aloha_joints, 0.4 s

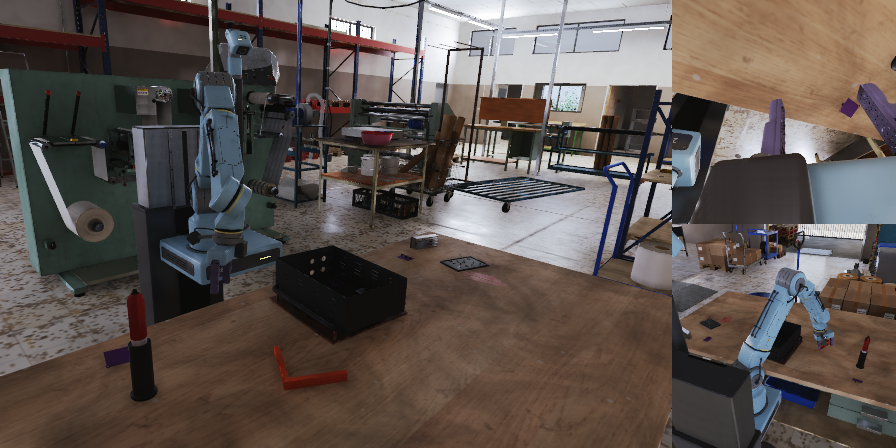R joints 25 31 0 111 -20 40 -66, 493 -215 141, 2 -11 -99, 63 -77 10, 67. Torso joints 481. Base. Camera 1325 -721 559, -66 70 -28, 72 70 4
[0.429, 0.535, 0.007, 1.939, -0.351, 0.703, -1.146, 0.93, 0.481, 0.000, 0.000, 0.000]

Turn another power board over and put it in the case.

[0.543, 0.578, -0.046, 1.857, -0.278, 0.764, -1.098, 0.93, 0.481, 0.000, 0.000, 0.000]
